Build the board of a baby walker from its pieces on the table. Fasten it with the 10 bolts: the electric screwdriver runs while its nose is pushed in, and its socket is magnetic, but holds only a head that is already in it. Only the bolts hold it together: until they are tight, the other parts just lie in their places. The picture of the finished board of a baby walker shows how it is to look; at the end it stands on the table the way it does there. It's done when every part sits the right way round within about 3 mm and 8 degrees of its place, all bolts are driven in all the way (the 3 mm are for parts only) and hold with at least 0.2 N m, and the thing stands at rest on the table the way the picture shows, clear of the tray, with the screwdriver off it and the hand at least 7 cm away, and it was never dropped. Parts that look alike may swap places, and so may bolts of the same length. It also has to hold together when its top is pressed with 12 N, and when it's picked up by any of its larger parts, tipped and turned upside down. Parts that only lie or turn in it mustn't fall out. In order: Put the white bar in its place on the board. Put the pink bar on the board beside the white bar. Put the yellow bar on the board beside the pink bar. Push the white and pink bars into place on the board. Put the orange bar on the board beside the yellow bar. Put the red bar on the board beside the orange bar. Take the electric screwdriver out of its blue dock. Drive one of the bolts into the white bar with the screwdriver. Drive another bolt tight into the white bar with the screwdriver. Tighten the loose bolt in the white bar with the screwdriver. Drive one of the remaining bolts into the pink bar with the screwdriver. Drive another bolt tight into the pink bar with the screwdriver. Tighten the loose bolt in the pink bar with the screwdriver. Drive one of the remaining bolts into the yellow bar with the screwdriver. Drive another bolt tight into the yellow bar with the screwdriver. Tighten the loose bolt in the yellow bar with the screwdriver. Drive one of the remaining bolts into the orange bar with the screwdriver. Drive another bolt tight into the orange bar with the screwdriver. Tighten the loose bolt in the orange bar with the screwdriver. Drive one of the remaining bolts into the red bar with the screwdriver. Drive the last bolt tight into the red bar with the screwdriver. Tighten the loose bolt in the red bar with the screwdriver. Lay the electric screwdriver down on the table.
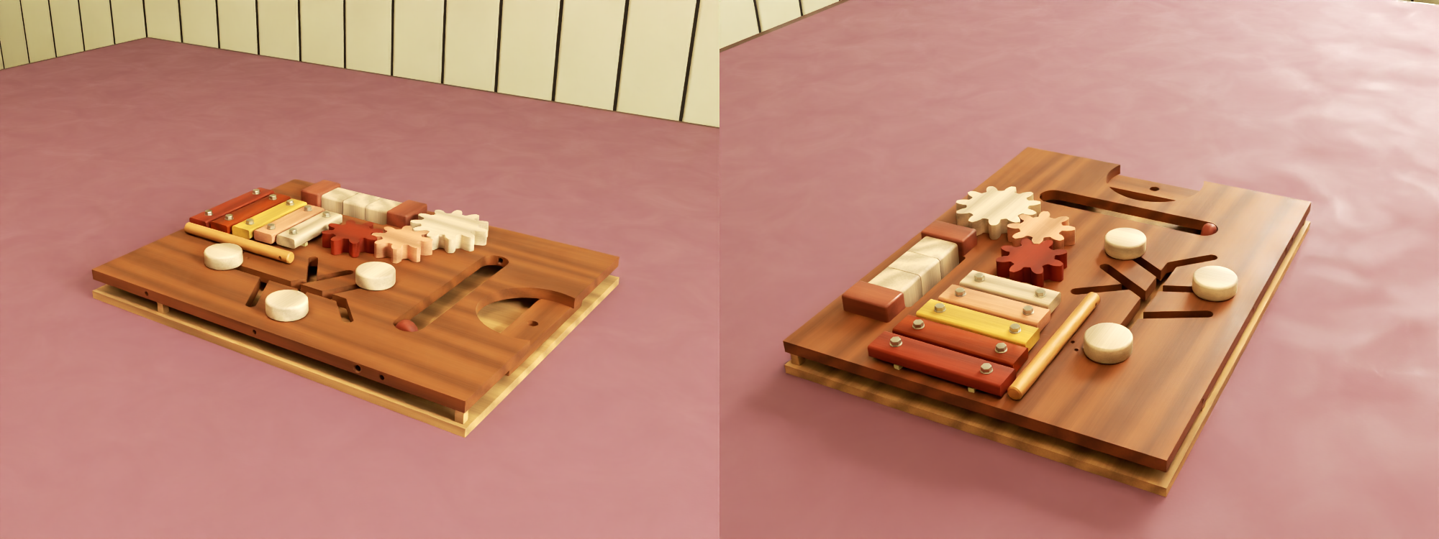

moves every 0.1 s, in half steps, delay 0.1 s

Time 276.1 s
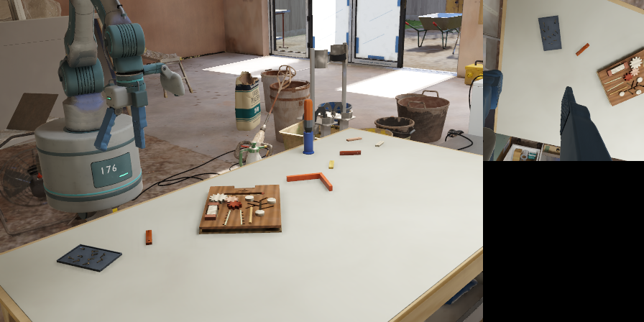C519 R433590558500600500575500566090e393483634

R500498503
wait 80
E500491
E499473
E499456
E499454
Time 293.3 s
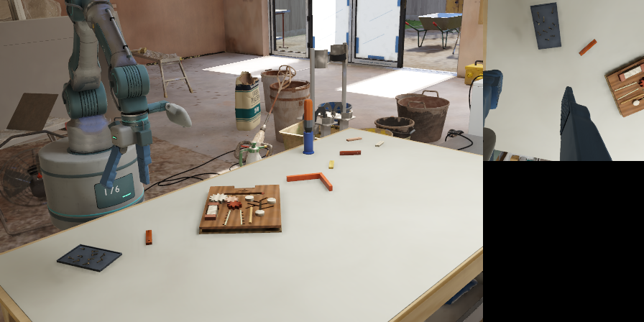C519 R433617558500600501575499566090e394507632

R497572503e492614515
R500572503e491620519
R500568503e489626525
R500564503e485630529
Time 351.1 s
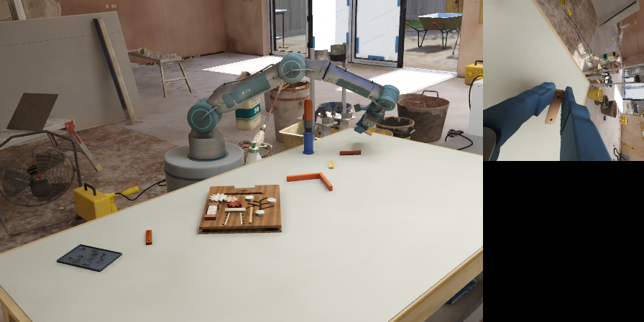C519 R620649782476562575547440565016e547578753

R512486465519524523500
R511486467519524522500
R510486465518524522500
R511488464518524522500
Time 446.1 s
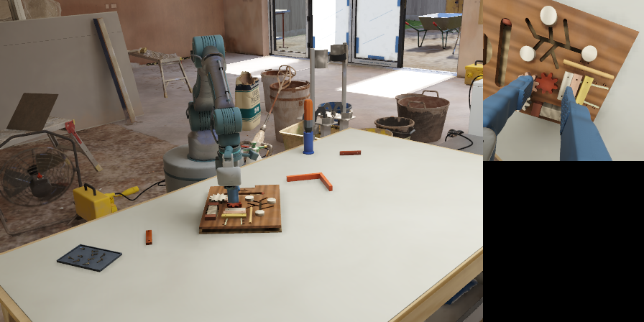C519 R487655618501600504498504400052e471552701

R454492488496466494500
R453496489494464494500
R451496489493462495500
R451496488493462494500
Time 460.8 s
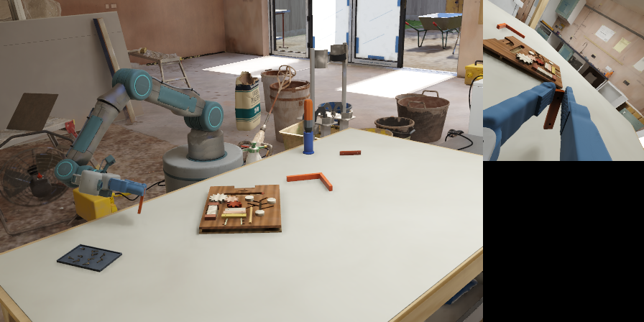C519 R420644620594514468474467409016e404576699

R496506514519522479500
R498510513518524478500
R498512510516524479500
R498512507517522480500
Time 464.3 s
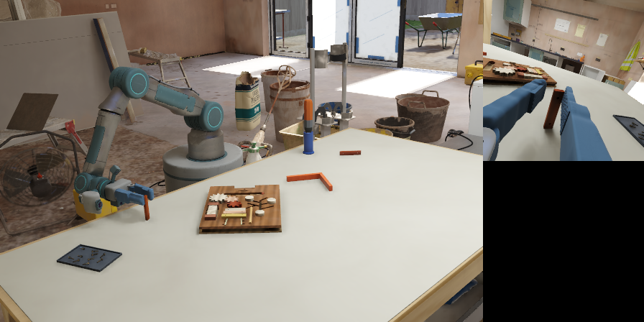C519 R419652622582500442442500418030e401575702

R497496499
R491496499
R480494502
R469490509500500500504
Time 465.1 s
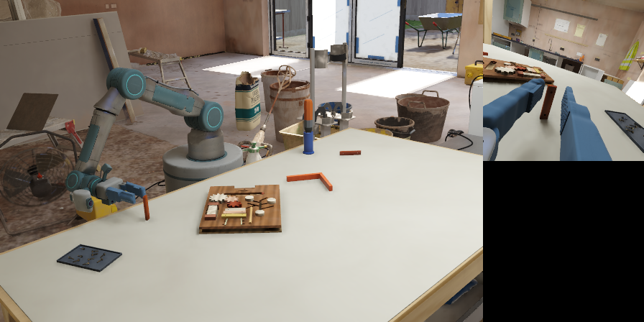C519 R410651624582502442442499418034e398574706

R503488501510498533500
R504488501511498536500
R504486501511496536500
R502488499513496536500
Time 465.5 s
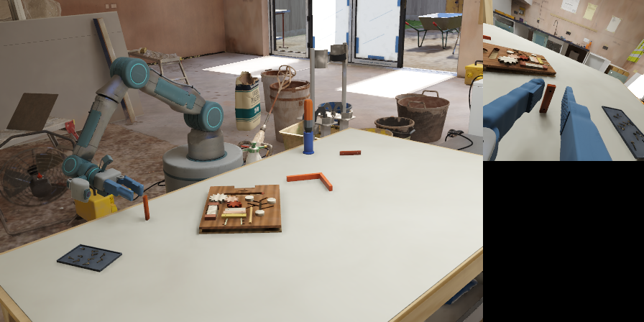C519 R410649624580522444444493417034e402566709

R504488499513496536500
R506488500511496536500
R506488500511498536500
R506488500513498536500
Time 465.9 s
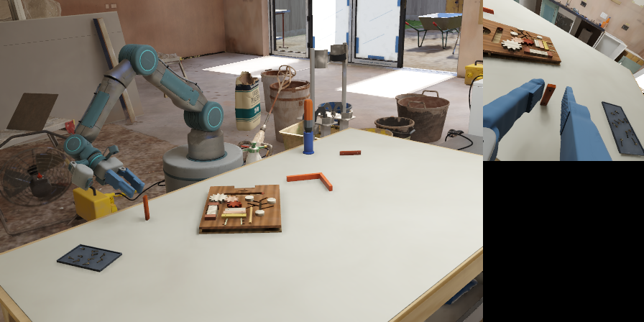C519 R411647623573547450449486415034e411556712

R504490501513498536500
R506490500513496536500
R506490500512496534500
R508490498510496535500
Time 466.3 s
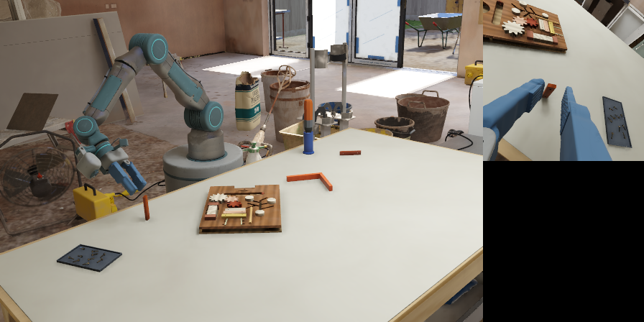C519 R412645623559568456455482412034e420548716

R508492500511496536500
R510492499512498536500
R508492500512498536500
R508494500512496536500
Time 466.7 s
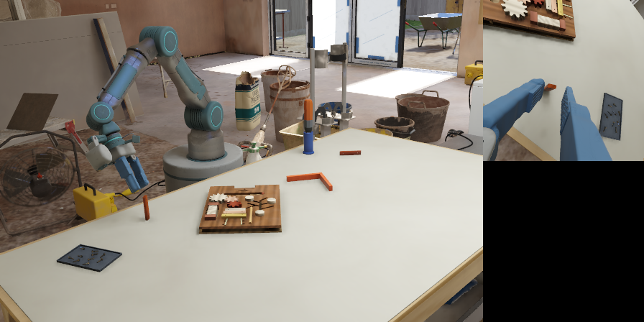C519 R414644622540584464463479410034e429543718

R508494500512496536500
R508494498512498536500
R508494498511498536500
R510496499511496536500
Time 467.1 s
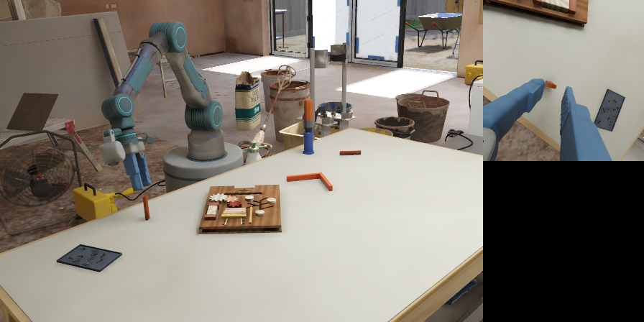C519 R416644621517595473471478407034e437540718

R510498499511496534500
R510498500511498534500
R511498502511498537500
R511498502513496536500
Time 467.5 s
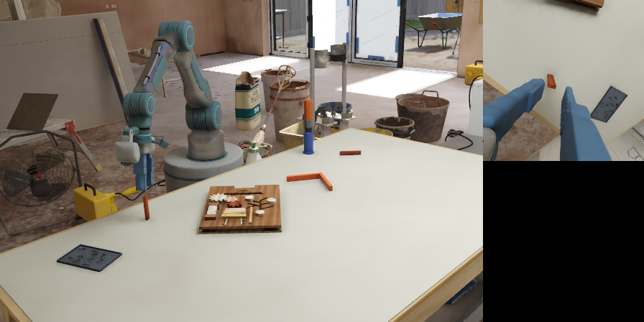C519 R418644620489598482479480404034e446540716

R508500500512496536500
R508502500512498536500
R510500500512498536500
R508500500512496536500
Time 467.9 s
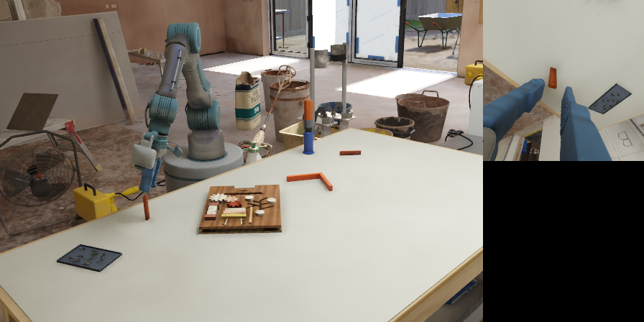C519 R420644620464593490486484402034e453542711

R508502500511496535500
R508502501510496535500
R508504501512498536500
R506504501512498537500
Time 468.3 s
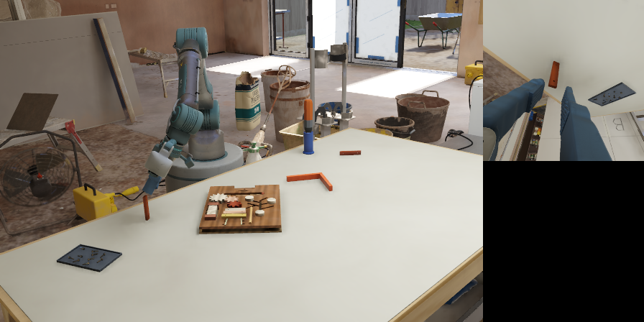C519 R422645620441581496492490401034e460547704

R506504499511496537500
R506504501511496535500
R506506501510498533500
R504504502508498527500
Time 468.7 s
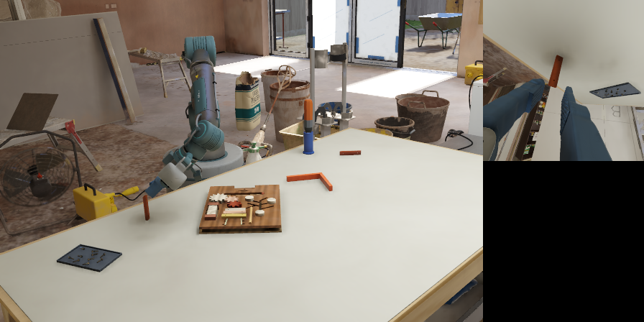C519 R424647619422563501496497400034e466555697

R502500502505498518500
hold
R500498504
hold
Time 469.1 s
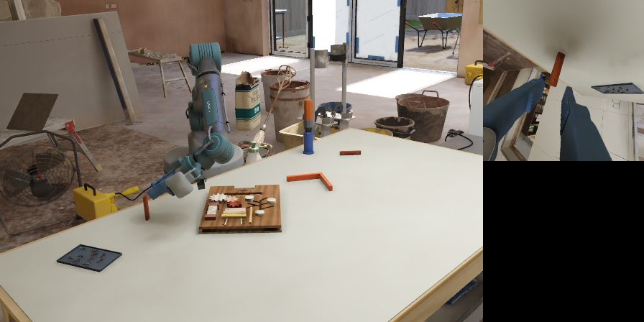C519 R424647619416554502498500400034e468557695

hold
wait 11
R500496502500500500494
R494508506
R486528510
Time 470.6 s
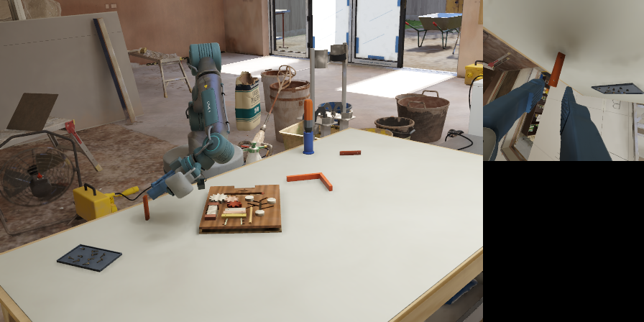C519 R424648619416554502497500400026e468557695

R480542513500498500500
R478544513
R480540512
R480534510500498500496
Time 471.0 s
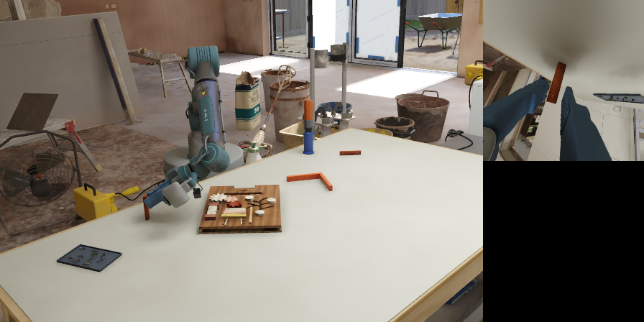C519 R419658622416554502498500400028e466560692

R486522508
R494508508500500500496
R502500506
R502498506
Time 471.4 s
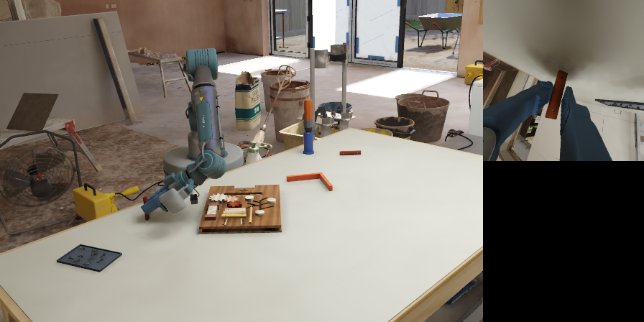C519 R417661623416554501499500400020e466561691

hold
R500496504
R500496504498500500493
hold
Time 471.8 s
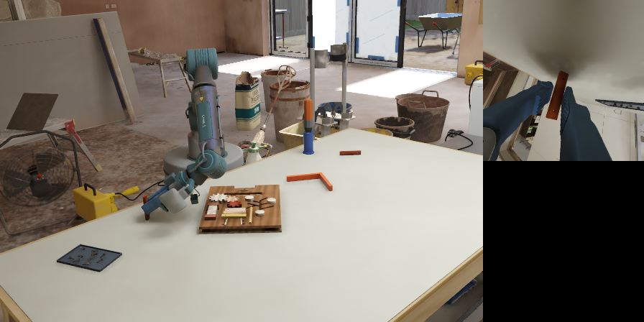C519 R417661623416554501499500400017e466561691

hold
hold
R500496500500500500495
hold
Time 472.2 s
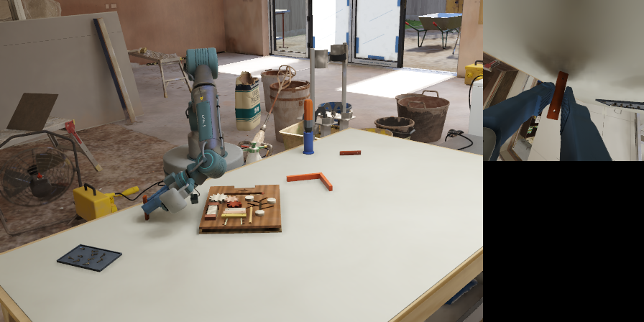C519 R417661623416554501499500400017e466561692

R500498502
hold
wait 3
R500486504500500498500
R502472504500500494500
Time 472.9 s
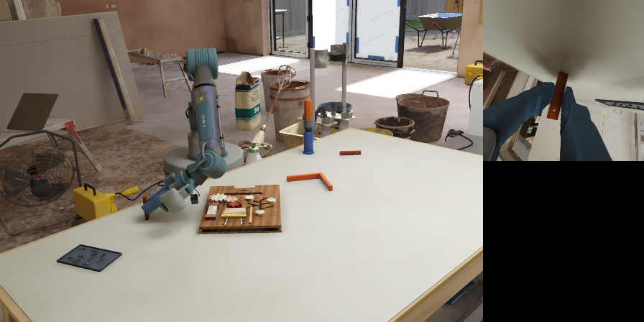C519 R417661623416554501499500400016e466560692

R508458500498498486500
R518450494496496474500
R532448490494496468500
R546456483492496464500
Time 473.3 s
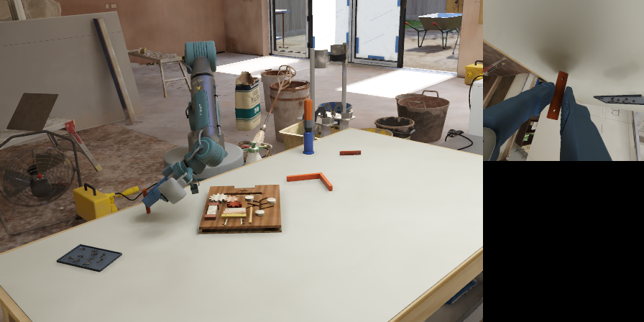C519 R419654622422563499500499400016e464554697

R554470479493496464500
R557480476493496462500
R561486476493496462500
R561490478493496462500
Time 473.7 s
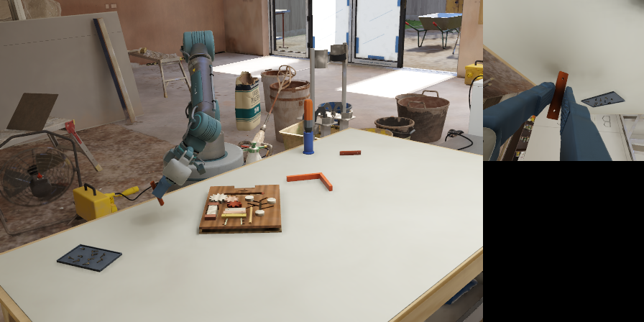C519 R432647617444582492502492400016e463547705

R561496476493496462500
R561500476493496462500
R563502476493494462500
R563504477493494462500
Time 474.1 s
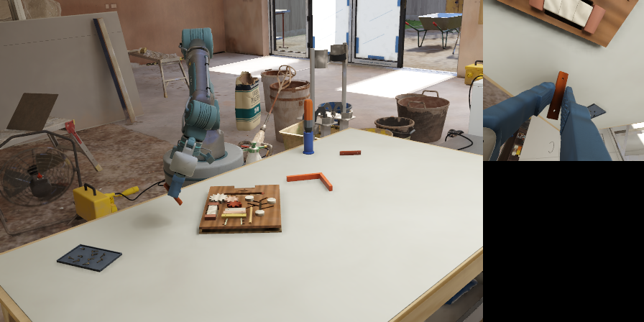C519 R444646612464593487503487401016e462546706

R564506477493496462500
R564508478494496462500
R564508476492496462500
R564508476492496462500
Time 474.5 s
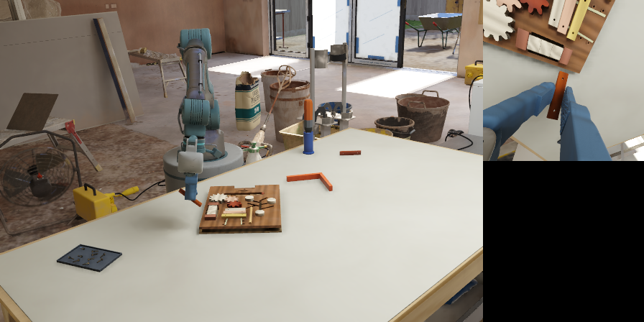C519 R457648607491598482502482402016e460546706

R566510477492496462500
R564510477493494462500
R565512478493494462500
R563514478493496462500
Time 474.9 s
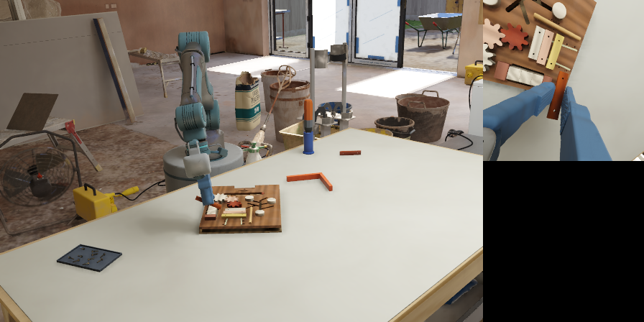C519 R473650600521595476499476403016e459549702

R561520479494496462500
R557526480492496461500
R543532485494496467500
R523534494496496476500
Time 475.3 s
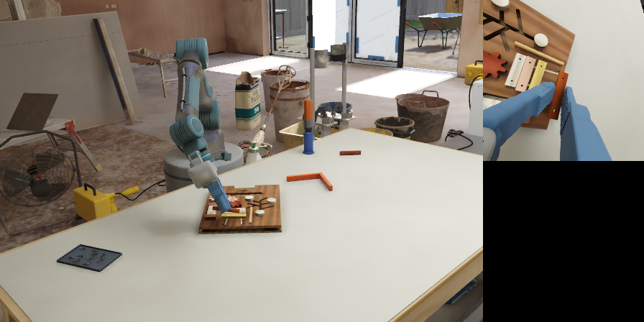C519 R484654596543586473496472404016e457554697

R508524501497498486500
R502510502
hold
R501498504
